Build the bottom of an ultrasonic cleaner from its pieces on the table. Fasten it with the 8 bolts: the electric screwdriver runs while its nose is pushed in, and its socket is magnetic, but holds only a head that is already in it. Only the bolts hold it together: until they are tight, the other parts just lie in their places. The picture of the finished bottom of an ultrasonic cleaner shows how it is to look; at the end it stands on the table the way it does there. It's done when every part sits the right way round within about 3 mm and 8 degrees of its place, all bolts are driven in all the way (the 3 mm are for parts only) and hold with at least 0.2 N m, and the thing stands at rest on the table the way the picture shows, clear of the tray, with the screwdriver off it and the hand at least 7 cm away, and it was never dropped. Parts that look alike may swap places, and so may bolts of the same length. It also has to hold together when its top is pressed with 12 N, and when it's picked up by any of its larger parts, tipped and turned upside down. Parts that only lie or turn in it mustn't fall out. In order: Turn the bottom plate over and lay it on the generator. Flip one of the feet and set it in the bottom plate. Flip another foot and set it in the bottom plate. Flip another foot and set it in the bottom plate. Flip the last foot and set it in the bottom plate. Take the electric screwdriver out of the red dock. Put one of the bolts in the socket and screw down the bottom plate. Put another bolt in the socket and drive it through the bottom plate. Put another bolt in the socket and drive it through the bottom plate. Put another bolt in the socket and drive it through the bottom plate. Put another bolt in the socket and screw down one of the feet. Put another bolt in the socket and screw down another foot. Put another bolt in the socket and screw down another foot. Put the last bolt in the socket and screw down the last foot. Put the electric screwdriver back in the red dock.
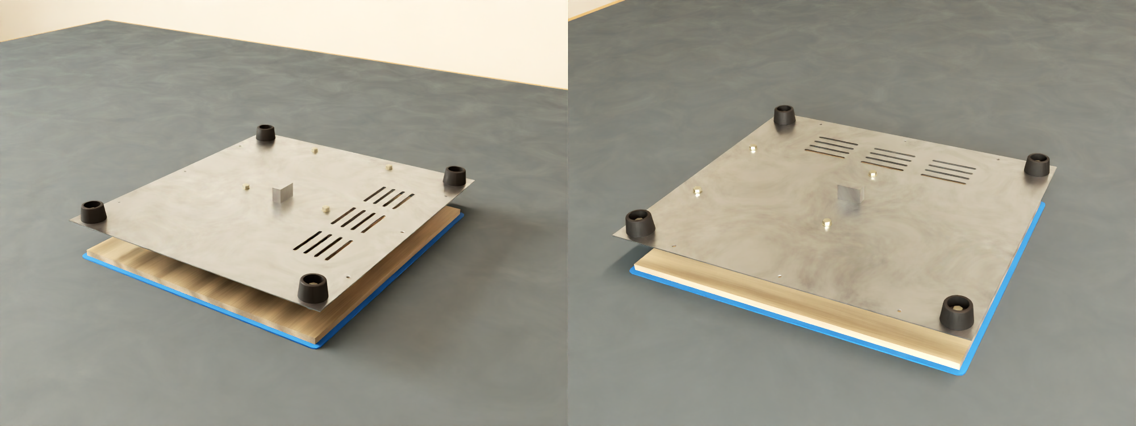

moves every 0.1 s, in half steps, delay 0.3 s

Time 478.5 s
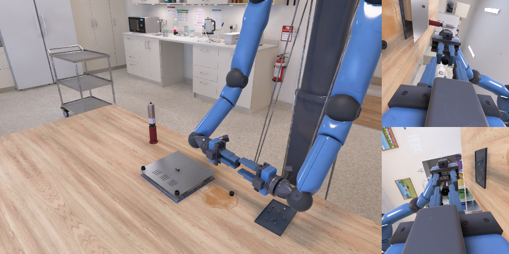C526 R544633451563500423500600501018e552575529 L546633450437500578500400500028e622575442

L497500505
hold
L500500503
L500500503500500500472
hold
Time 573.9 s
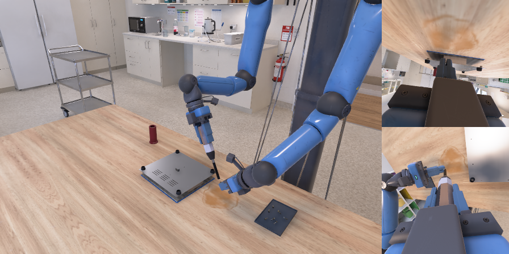C526 R517619465531587461445550567033e562577536 L531657448454568557422500437002e617574447

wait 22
R501498502
R504504499
R509510495
R509508495 L502496499
R505504496
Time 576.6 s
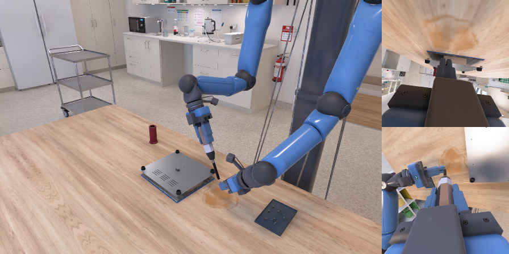C526 R517619465531587461445550567033e562577536 L531657448454568557422500437002e617574447

hold
R502502499
hold
hold
hold
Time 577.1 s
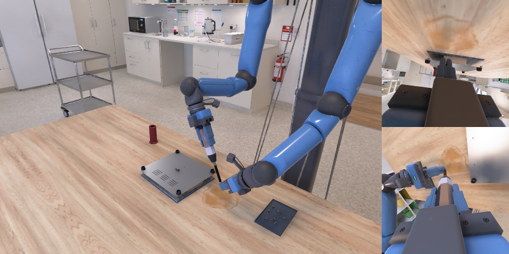C526 R518621464531587462445549567033e562577536 L531657447454568557422500437002e617574447

hold
R502500499
R500500497
R499500498
R499502498
R498502501
R501502504
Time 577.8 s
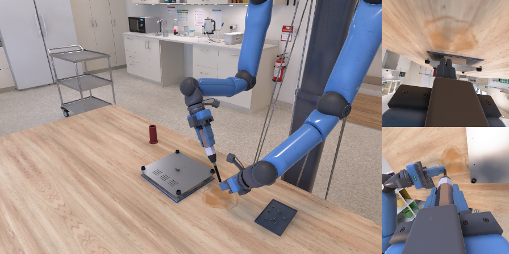C526 R518621464532587462445550567033e562577536 L531657447454568557422500437002e617574447

R504502505
R507500502
R506500498
R505500496502500499500
R501500494
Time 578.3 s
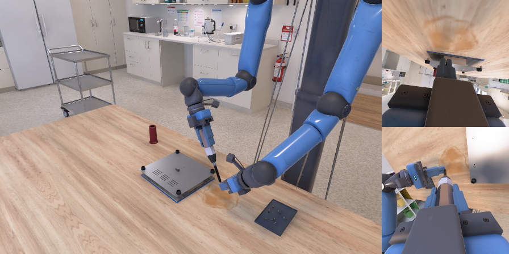C526 R518621464531587461445550567033e563577536 L531657447454568557422500437002e617574447

R499500496
R500502497
R502506499
R504510499
R506510495 L500496503
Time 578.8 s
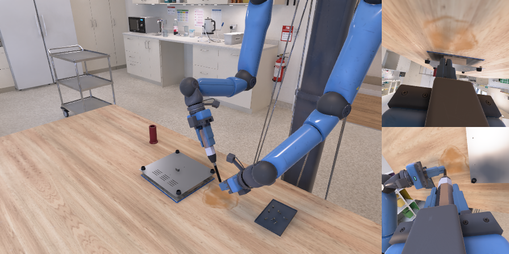C526 R518621463532587462446549568033e562577535 L531657447454568557422500437002e617574447

R506506492
hold
R505500496
R502498499
hold
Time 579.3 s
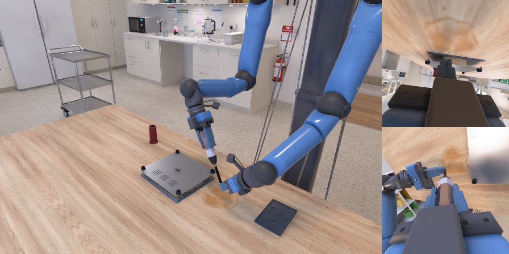C526 R519622463532587462446550568033e562577535 L531657447454569557422500437002e617574447

R502500499
hold
hold
hold
hold
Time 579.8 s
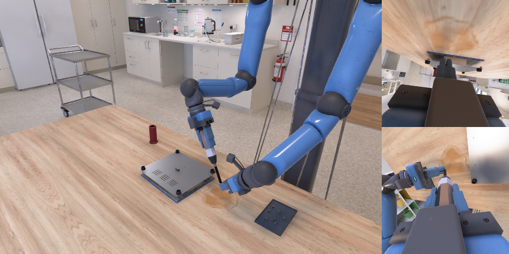C526 R518622463532587462446549568033e562577535 L531657447454569557422500437001e617574447

hold
hold
hold
hold
hold
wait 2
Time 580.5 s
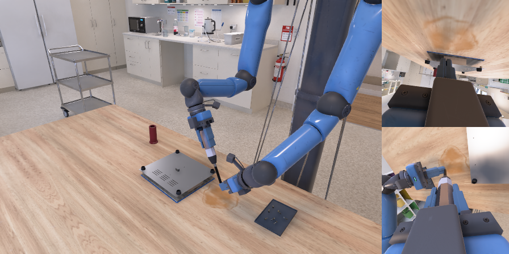C526 R518622463532587462446549568033e562577535 L531657447454568557422500437001e617574447

hold
hold
hold
hold
hold
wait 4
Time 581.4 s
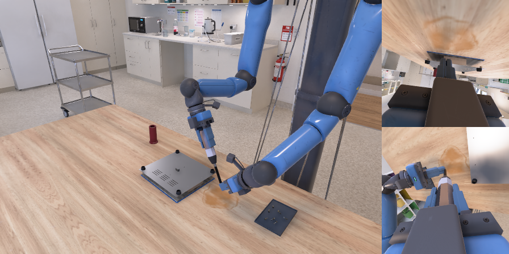C526 R518622463532587462446549568033e562577535 L531657447454568557422500437001e617574447

hold
hold
hold
hold
hold
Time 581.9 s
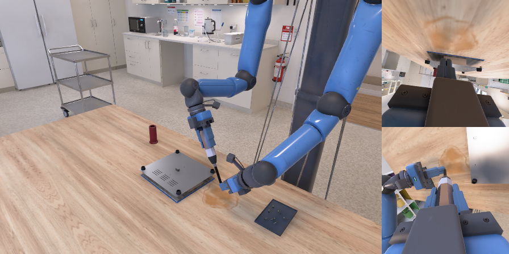C526 R518622463532587462446549568033e562577535 L531657447454568557422500437001e617574447

hold
hold
hold
hold
hold
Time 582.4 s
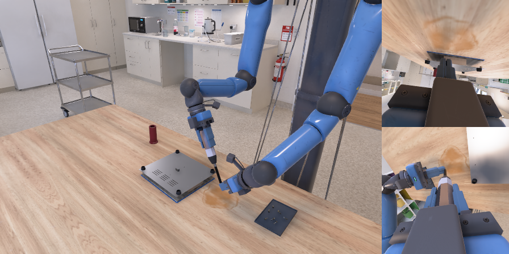C526 R518622463532587462446549568033e562577535 L531657447454568557422500437001e617574447

hold
hold
hold
hold
hold
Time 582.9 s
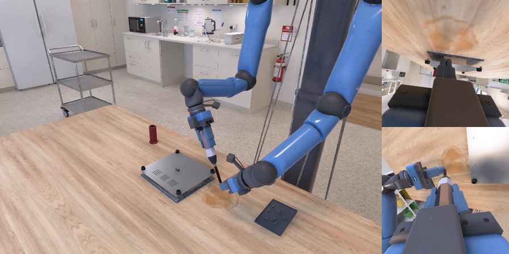C526 R518622463532587462446549568033e562577535 L531657447454568557422500437001e617574447

hold
hold
L498498501500500500514
L498498501500500500513
R502498499 L498496501501500502500
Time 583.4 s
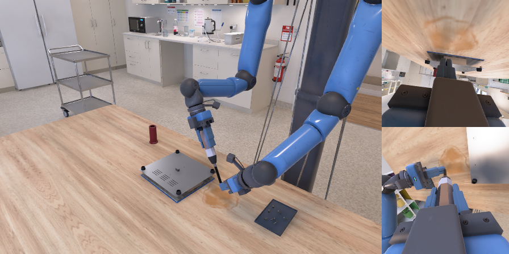C526 R518622463532587462446549568033e562577535 L531657447454568557422500437001e617574447

R502494499 L500496503
hold
R500494503
R500494503
hold
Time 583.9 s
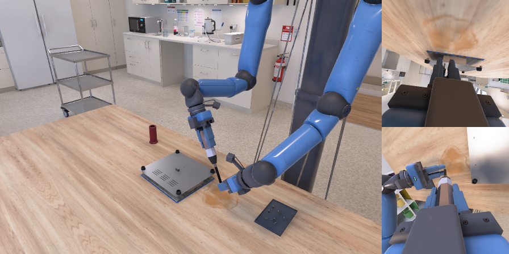C526 R519622463531587462446550568033e562577536 L531657447454568557422500437014e617574447

R500494503
R498492504
R497488505
R497484505
R495480507
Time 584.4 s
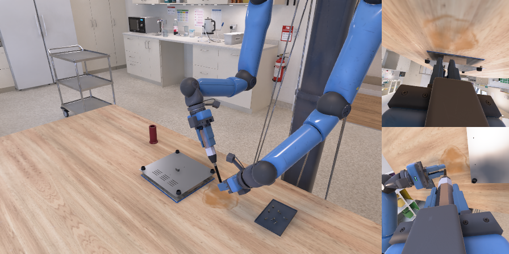C526 R518621463531587462446550568033e562577536 L531657448454568557422500437014e617574447

R495478509
R495480509 L500498500
R497488505503500503500 L503492500498502501500
R496496501507500505500 L507488496494506502494
R496500501512500508500 L512490490487512503500
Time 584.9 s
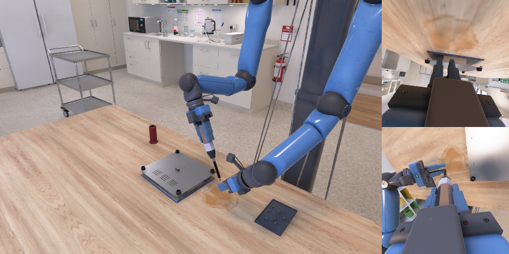C526 R517617465531587462446550568033e562577536 L531657448454568557422500437014e617574447

R495500504516500513500 L520490484479518506500
R494498505521500519500 L533492473469528510500
R492498506525500521500 L540496467462538513500
R489496506526500520500 L545498466459544513500
R489498506526500520500 L546500465456548510500
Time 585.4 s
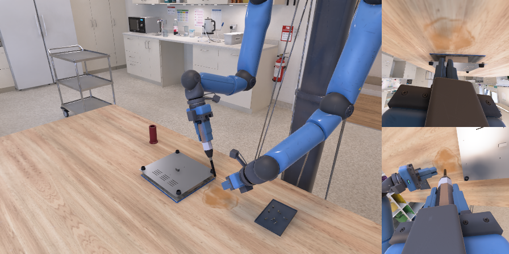C526 R515617466521594474441534573033e562577534 L535654444459575552414487451006e623576450

R491500505522500518500 L547500459455552508500
R493500504517500514500 L547502456457554507500
R494504505512500511500 L549502455457556504500
R497510503508500506500 L550504457460558502500
R500512503505500503500 L547502459463558499500
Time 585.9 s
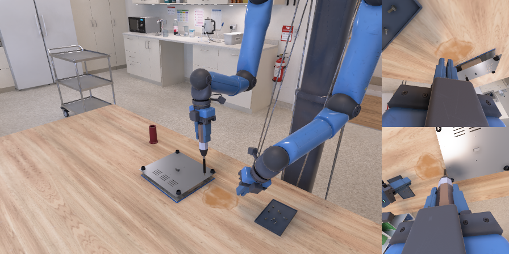C526 R513617468505600495437507578033e561576530 L547654434470588536405468498006e629577453

R501508502 L545500460465556495500
R502504499 L547500459467558494500
R502502499 L546504462470558491500
L543510467474552490500
L536516471480542491500
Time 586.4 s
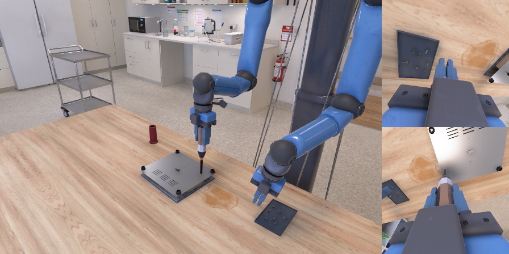C526 R512620468500600500437500578033e561576530 L560654422484598515422478558006e634578456

L529524479484530493500
L521528485488522495500
L512526493495512497500
L505520496
L502514499
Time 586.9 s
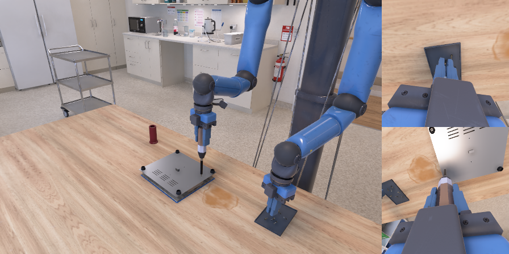C526 R512620468500600500437500578033e561576530 L570659414495600499451498587006e637578458

L500510500
hold
hold
hold
hold
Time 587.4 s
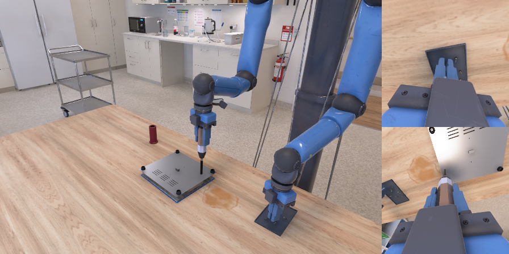C526 R512620468500600500437500578033e561576530 L571664414496600498454500589006e636578457

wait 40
R501498502 L503502500500498500500
R503502500 L504508499500490500500
R503504500 L505514496500486500500
R503506500 L502516496
R503504500 L500516500
R503502500 L498516501
R500502500 L500514503
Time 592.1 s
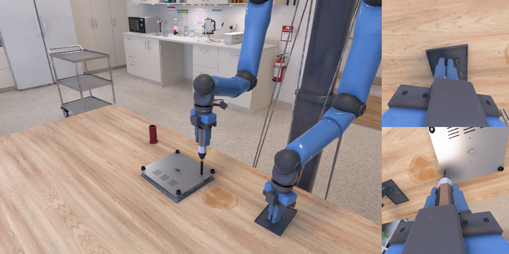C526 R512622468500600500437500578033e561576530 L572666413496600498448500585006e635578456

R500502500 L500510503
R500502500 L501506502
R500504500 L501504502
L502502499
R500500500
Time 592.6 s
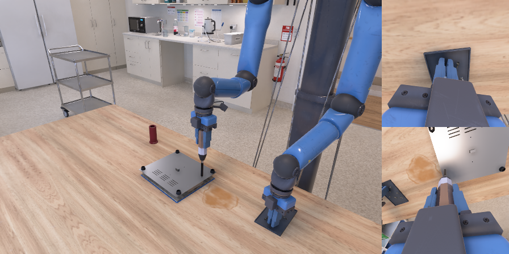C526 R513623468500600500437500578033e562576530 L571670413496600498448500585006e634578456

R500498500
hold
hold
hold
hold
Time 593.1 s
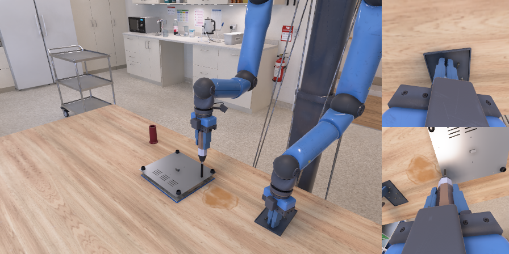C526 R513624468500600500437500578033e562577530 L571670413496600498448500585006e634578455

R500498500 L500502500500500500494
R500502500
R500504500
R500508500
R500510500
R501510502
R500510500
hold
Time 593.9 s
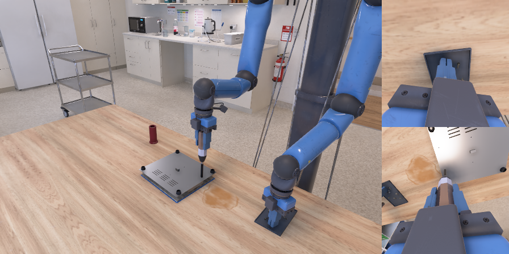C526 R513625468500600500437500578032e562576530 L571670413496600498448500585001e634578455

R502506499
R503508500
R503508503 L500500500
R501508504 L500498500
L502492499
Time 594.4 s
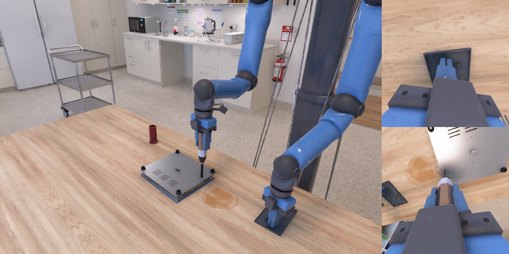C526 R513626468500600501437499578033e562577530 L571670413496600498448500585002e634578455

R500506503 L503484500
R498506504 L502476499
R497508503 L499468498
L497466500
R498506501 L499468498
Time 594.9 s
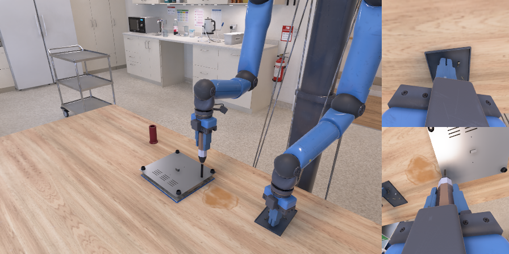C526 R513626468500600500437500578033e562577531 L572668413496600498448499585002e635578456

R500506500 L499470498
R502506499 L500474500
L500480500
L500488500
R501506502 L500494500
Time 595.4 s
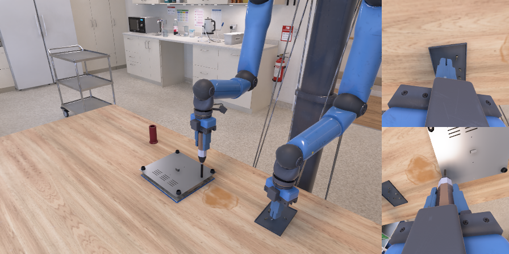C526 R512626468500600500437500578033e562577530 L572659413496600498448499585002e637578458

hold
hold
hold
hold
hold
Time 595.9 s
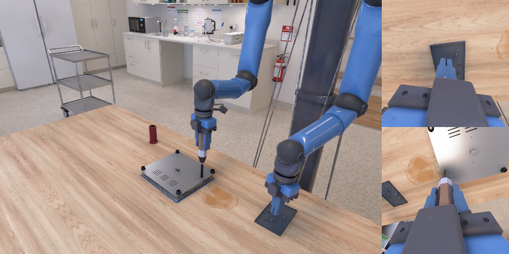C526 R513626468500600500437500578033e562577531 L572656413496600498448500585002e638578458

hold
R501506502
hold
R500506503
hold
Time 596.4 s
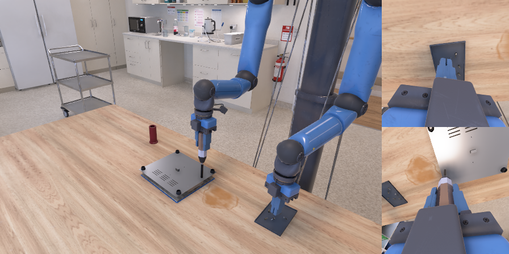C526 R513626468500600500437500578033e562577531 L572656413496600498448500585002e638578458

R501508502
hold
hold
R500508500
hold
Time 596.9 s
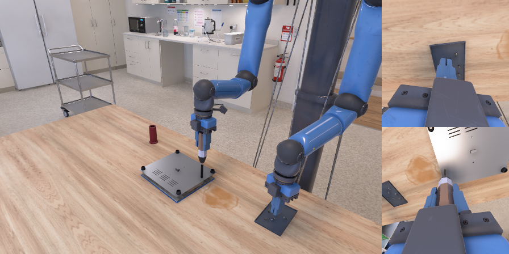C526 R513626468500600500437500578033e562577531 L572656413496600498448500585002e638578458

hold
hold
hold
hold
hold
